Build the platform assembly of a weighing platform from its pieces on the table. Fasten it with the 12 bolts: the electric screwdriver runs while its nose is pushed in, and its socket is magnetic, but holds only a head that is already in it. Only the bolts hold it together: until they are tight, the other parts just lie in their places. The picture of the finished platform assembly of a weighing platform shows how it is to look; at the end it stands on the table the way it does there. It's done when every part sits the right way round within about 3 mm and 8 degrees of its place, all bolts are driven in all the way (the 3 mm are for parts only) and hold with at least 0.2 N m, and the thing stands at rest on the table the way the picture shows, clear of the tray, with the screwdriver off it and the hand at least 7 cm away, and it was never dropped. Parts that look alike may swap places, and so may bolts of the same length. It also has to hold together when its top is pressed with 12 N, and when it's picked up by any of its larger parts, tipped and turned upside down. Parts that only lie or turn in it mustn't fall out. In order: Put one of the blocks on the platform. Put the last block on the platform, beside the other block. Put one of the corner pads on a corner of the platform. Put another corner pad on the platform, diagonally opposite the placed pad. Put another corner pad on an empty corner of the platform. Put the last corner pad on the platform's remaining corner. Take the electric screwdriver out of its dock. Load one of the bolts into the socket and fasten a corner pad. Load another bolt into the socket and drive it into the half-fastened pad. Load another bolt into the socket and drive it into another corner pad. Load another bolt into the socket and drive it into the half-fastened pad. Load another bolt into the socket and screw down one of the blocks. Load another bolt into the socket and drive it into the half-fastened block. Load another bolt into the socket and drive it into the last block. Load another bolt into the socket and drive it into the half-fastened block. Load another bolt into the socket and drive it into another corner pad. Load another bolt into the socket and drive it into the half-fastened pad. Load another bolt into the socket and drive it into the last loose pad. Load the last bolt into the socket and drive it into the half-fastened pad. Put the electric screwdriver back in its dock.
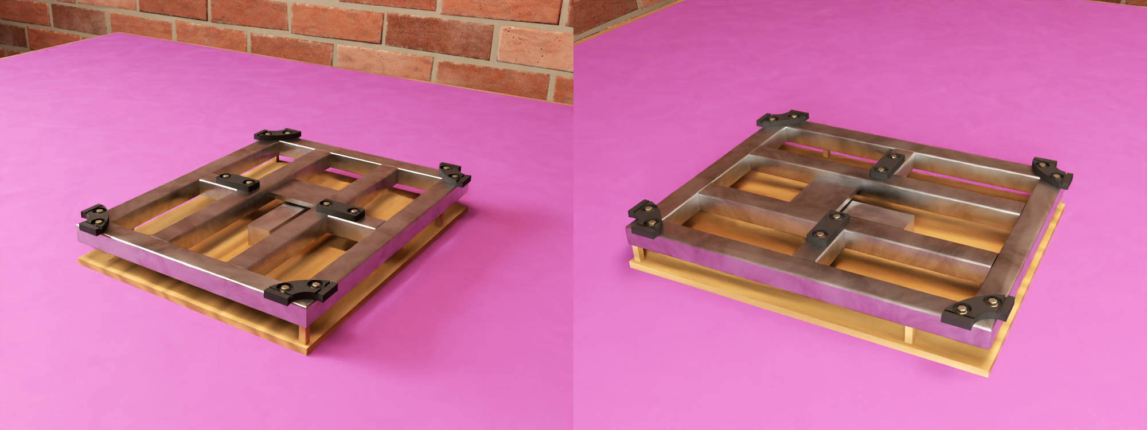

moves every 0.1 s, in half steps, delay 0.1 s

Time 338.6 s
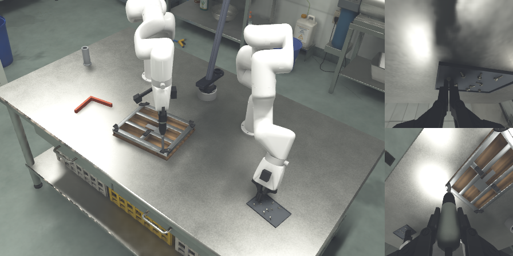C541 R480753555501600499485501599031e463690660 L578805497473589464581501441002e572675580

R501494502 L500494500
L499482502500504500500
L495472505499512496500
R499496498 L488474511498526492500
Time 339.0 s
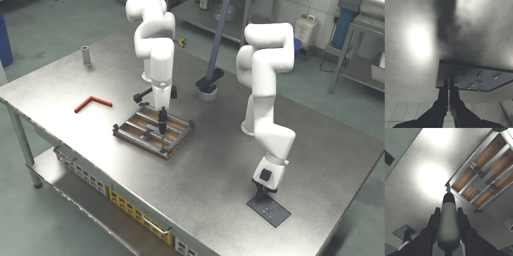C541 R480752555501600500485500599031e463690660 L578804497472589464580501440002e574675582

R499500498 L478480520496542491500
R500504500 L472484526493556487500
R500504500 L466488529493564487500
R500504500 L464490530493568487500
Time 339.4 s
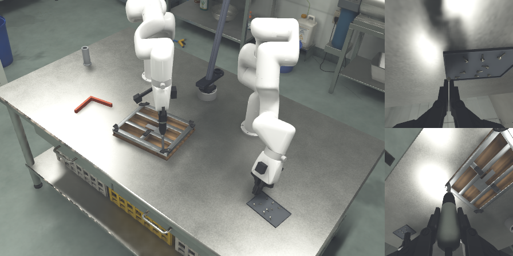C541 R480753555501600499485501599031e463690660 L574799501469590470559493419002e579672588

L467492531491568488500
L465490532489568490500
R500494500 L465490534488568493500
L467490531488568495500
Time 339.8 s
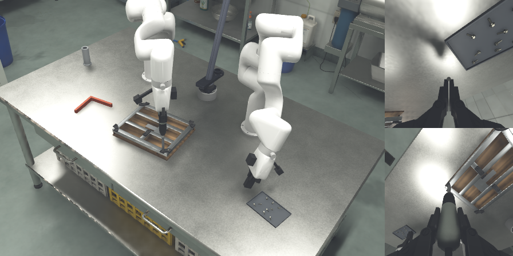C541 R480753555501600499485501599031e463690660 L566797508465592480510483402002e584670593

L465492532489568497500
L464490530485568500500
L467492531485568500500
L466492529484568502500
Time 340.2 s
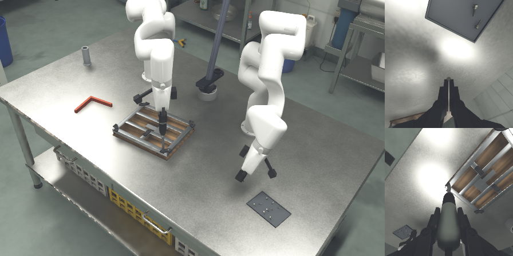C541 R480753555501600499485501599031e463690660 L558795515460591491460473412002e588670597

L466494529485568504500
L466496529485566506500
L464498530483568506500
L466498529482566509500
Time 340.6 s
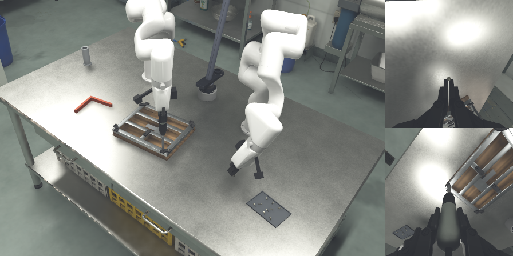C541 R480753555501600499485501599031e463690660 L550793521456590501423463448002e589670598

L467498531480566511500
L467498533481566513500
L467500533481566515500
L467500531480564518500
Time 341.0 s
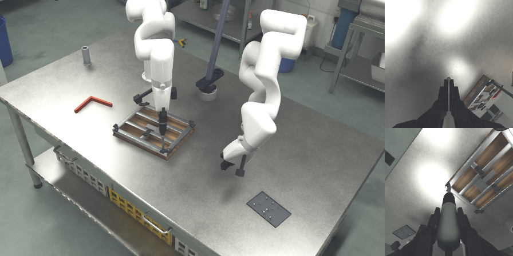C541 R480753555501600499485501599031e463690660 L542793529453587511412452498002e588670598

L467502531478562518500
L467504531478562520500
L465504532479564522500
L465504532477564523500
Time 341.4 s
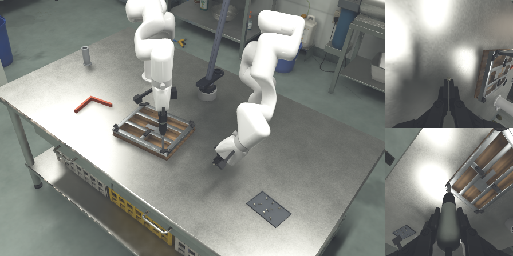C541 R480753555501600499485501599031e463690660 L535793536449583522430445545002e585670596

L467504531476562525500
L467506531476560527500
L464506530477558531500
L466506528477558531500
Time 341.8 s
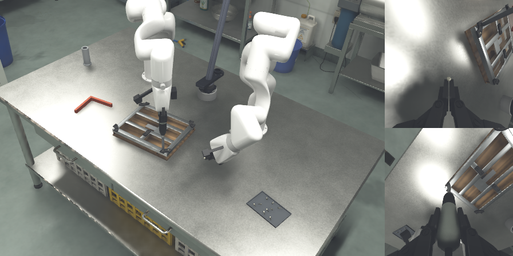C541 R480753555501600499485501599031e463690660 L528794543447578532471448580002e580671594

L466506529476558533500
L467506531476556533500
L467506531474554536500
L467506531475554538500e466510488
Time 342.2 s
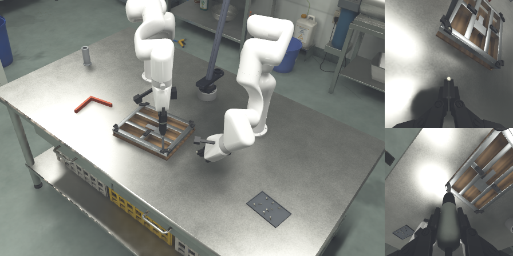C541 R480753555501600499485501599031e463690660 L520796550445572542520463591002e574672590

L469508531477550537500
L470508526478546535500
L476508521483536529500
L485504514489524520500
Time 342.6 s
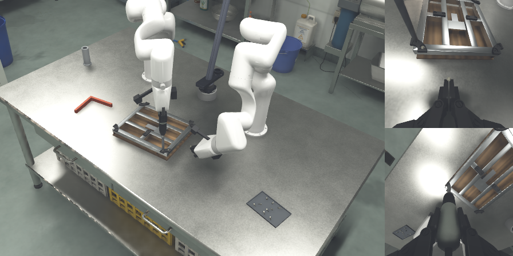C541 R480753555501600499485501599031e463690660 L514797556444565551560490580002e567674588

L491500506495512512500
L497500503
hold
hold
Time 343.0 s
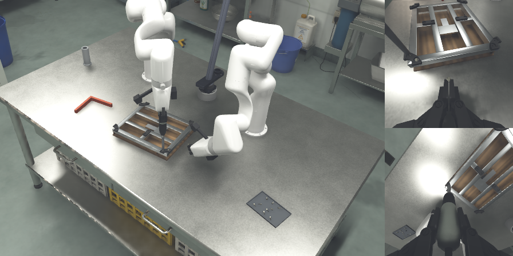C541 R480753555501600499485501599031e463690660 L511798558443562554569500572002e565675586

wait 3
R500500500
R500504500
R500506500
R500508500
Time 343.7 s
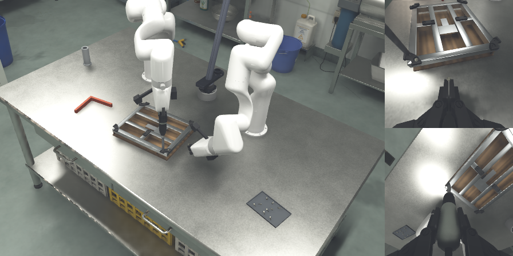C541 R480754555501600499485501599031e463690660 L512798558443562554569500572002e565675586

R500510500
R498514501
R499518502
R499520502
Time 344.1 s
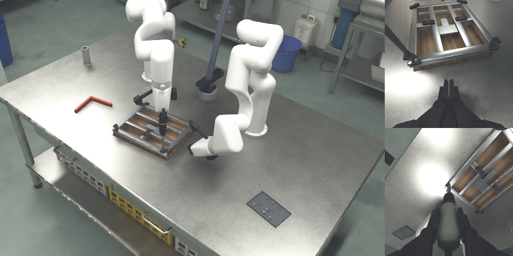C541 R480754555501600499485501599031e463690660 L512798558443562554569500572002e565675586

R501522502
hold
hold
R498518501
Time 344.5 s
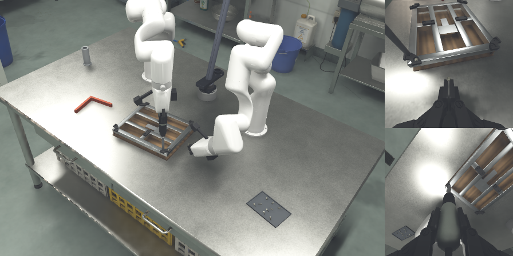C541 R480755555501600499485501599031e463690660 L512798558443562554569500572002e565675586

hold
hold
hold
hold
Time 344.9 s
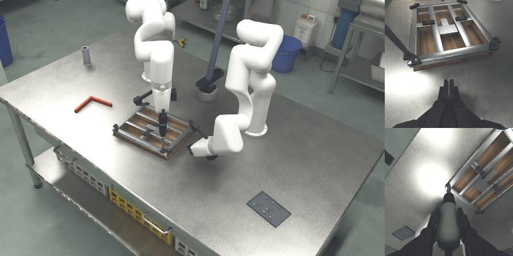C541 R480755555501600499485501599031e463690660 L512798558443562554569500572002e565675586

hold
hold
hold
R499516502
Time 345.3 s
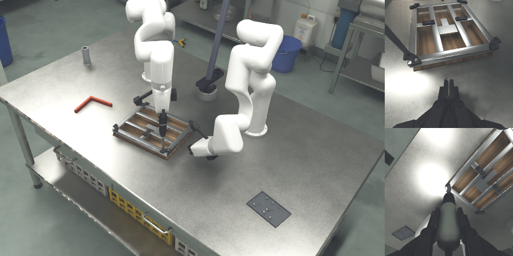C541 R480755555501600499485501599031e463690660 L512798558443562554569500572002e565675586

hold
hold
hold
hold
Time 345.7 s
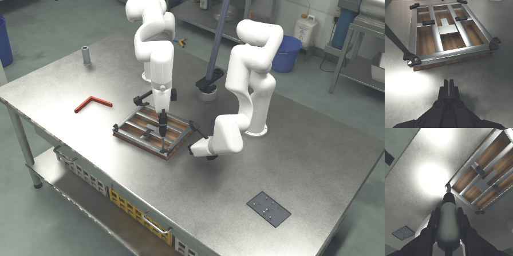C541 R480755555501600499485501599031e463690660 L512798558443562554569500572002e565675586

hold
hold
hold
hold
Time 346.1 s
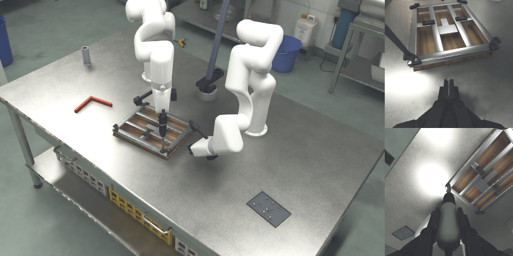C541 R480755555501600499485501599031e463690660 L512798558443562554569500572002e565675586

R501516502
hold
hold
hold
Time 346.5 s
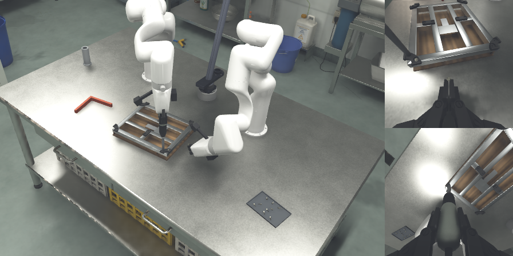C541 R480756555501600499485501599031e463690660 L512798558443562554569500572002e565675586

hold
hold
hold
R498516501
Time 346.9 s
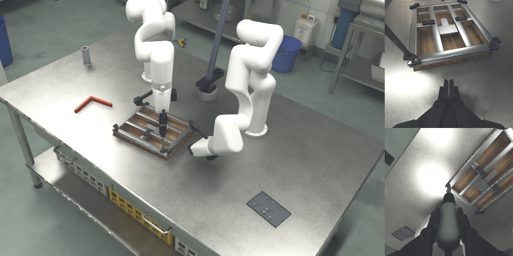C541 R480756555501600499485501599031e463690660 L512798558443562554569500572002e565675586

hold
hold
R499514502
R501514502
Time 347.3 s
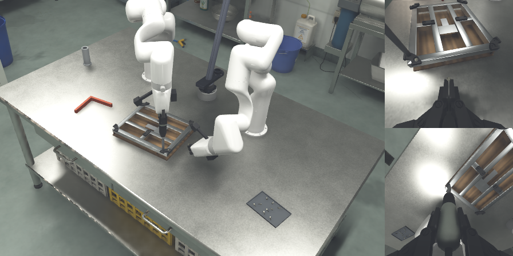C541 R480756555501600499485501599031e463690660 L512798558443562554569500572002e565675586

R501514502
hold
hold
hold
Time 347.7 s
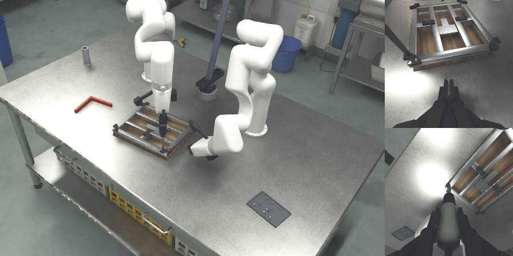C541 R480756555501600499484501599031e463690660 L512798558443562554569500572002e565675586

hold
R499514502
hold
hold
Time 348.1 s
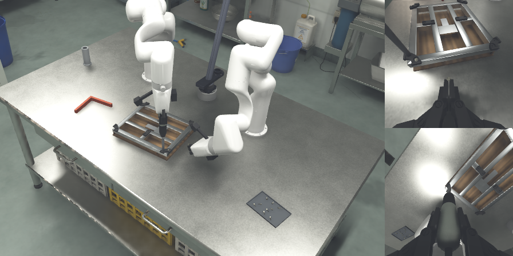C541 R480756555501600499485501599031e463690660 L512798558443562554569500572002e565675586

hold
hold
hold
hold
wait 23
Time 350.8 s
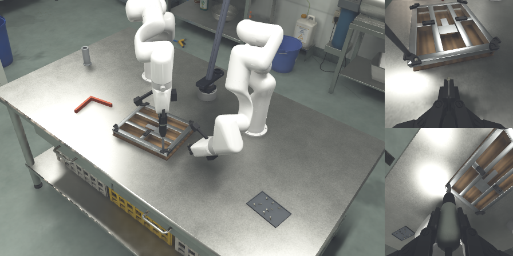C541 R480756555501600499485501599031e463690660 L512798558443562554569500572002e565675586

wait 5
R499512502
R499504502
R501494502
R502484501501498502500
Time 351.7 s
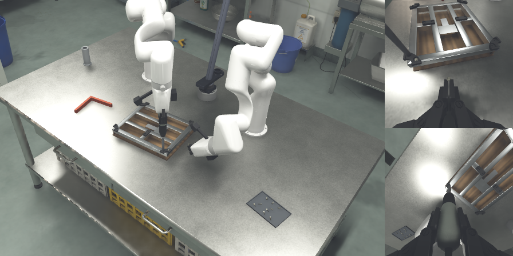C541 R480755555501600499485501599031e463690660 L512798558443562554569500572002e565675586

R507468502501496502500
R516454504502490499500
R531458506500482500500
R542474512500474500500
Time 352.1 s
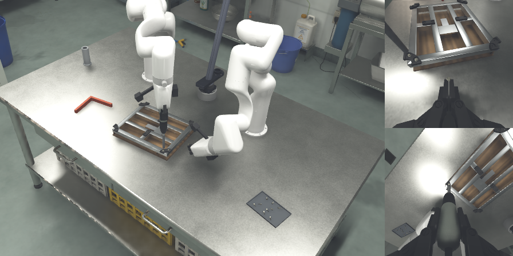C541 R482749555501600499481501598031e464690661 L512798558443562554569500572002e565675586

R551476514500468500500
R549478514500468500500
R552488515500468500500
R552492515500468500500
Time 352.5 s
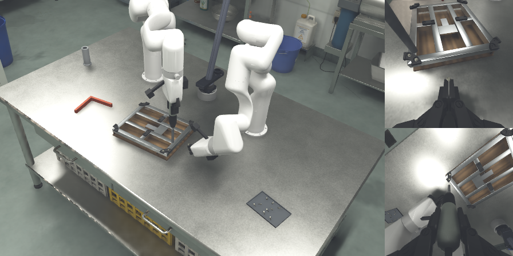C541 R492745558501600499460501592031e466689661 L512798558443562554569500572002e565675586

R555494514500466500500
R553500513500468500500
R544504511500472500500
R537502509500476500500
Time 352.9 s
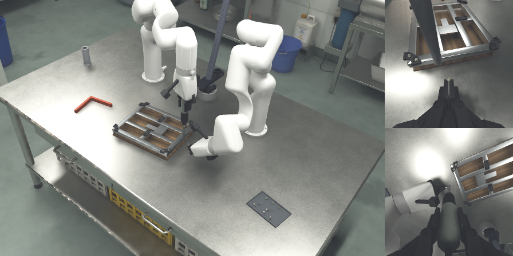C541 R503744561501600499439501579031e469689662 L512798558443562554569500572002e565675586

R526502506500482500500
R513500503500490500500
hold
R502498499
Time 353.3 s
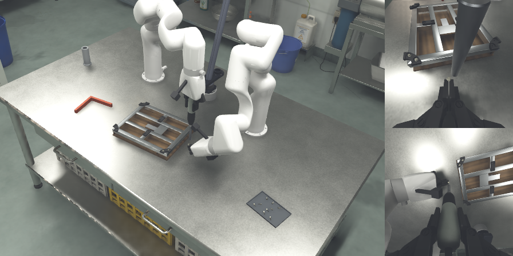C541 R509745563500600500429501570031e471690662 L512798558443562554569500572002e565675586

hold
hold
hold
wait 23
R498500501500494500500
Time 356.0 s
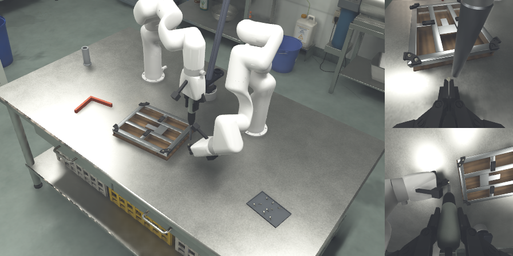C541 R509745562501600500429501570031e471690661 L512798558443562554569500572002e565675586

R498502499500484500500
R495506495500466500500
R492512492500442500500
R491516490500432500500
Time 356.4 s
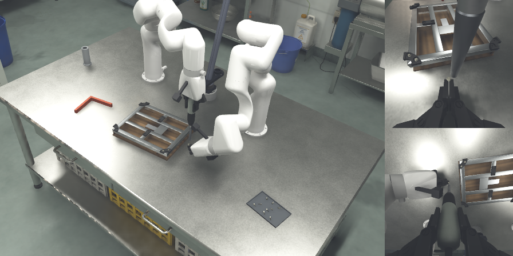C541 R509746562501600500420501560031e470690661 L512798558443562554569500572002e565675586

R496514493500434500500
R499510498500446500500
R498506501500462500500
R500504500500478500500
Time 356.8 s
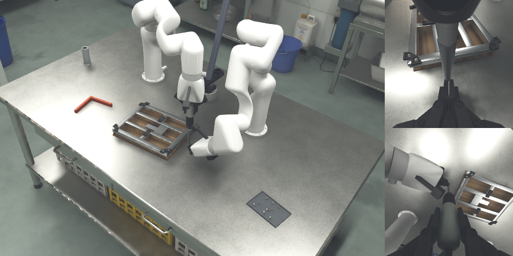C541 R508749560500600500401500516031e469691660 L512798558443562554569500572002e565675586

R502502499500488500500
R502502499500508500500
R501502498500536500500
R502500499500554500500 L500498500
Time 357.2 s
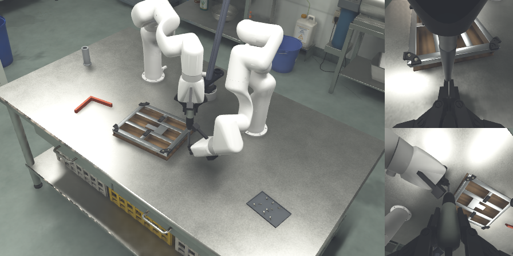C541 R508750560500600500400500508031e468691660 L512798558443562554569500572002e565675586

R501500502500560500500
R499500502500560500500
R496502501500560500500
R496502501500560500500
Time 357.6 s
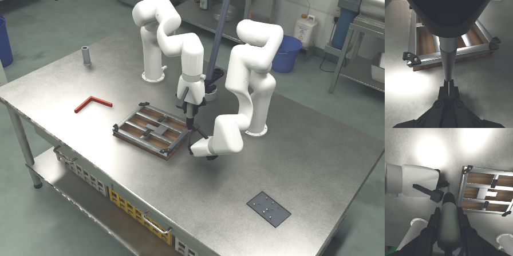C541 R508750561500600500413501549031e470691660 L512798558443562554569500572002e565675586

R498502499500558500500
R500502500500558500500
R500500500500560500500
R502500501500558500500
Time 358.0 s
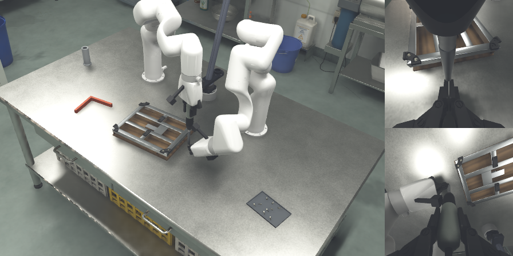C541 R507750561501600500443501582031e471690661 L512798558443562554569500572002e565675586

R502500501500560500500
R501500502500558500500
R500500500500560500500
R500500500500560500500
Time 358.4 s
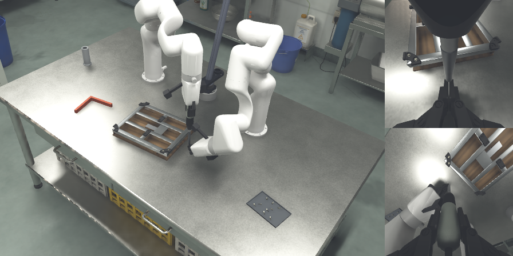C541 R508750561501600499485501599031e472690662 L512798558443562554569500572002e565675586

R500500500500558500500
R502500501501560502500
R500502500500560500500
R500502500500532500500
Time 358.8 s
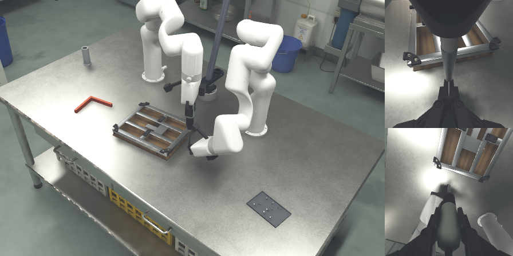C541 R508750561500600499530501595031e474690662 L512798558443562554569500572002e565675586

R500502500500484500500
R500502500500450500500
R500502500500440500500
R498502499502440499500
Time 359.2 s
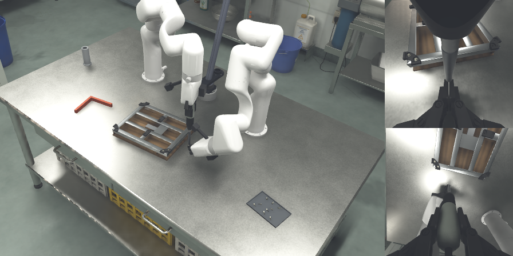C541 R508750561500600498527502596031e474690662 L512798558443563554569500572002e565675586

R499502498500442500500
R500502500500458500500
R500502500500488500500
R500502500500506500500
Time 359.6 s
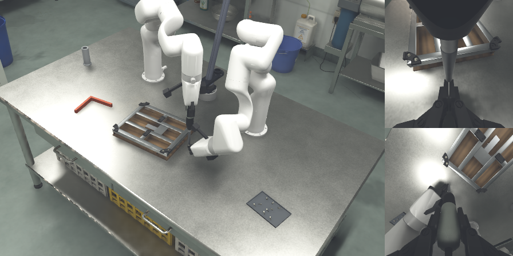C541 R508750561501600499487501599031e472690661 L512798558443563554569500572002e565675586

hold
hold
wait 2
L500498500500500500514
L500498500500500500508
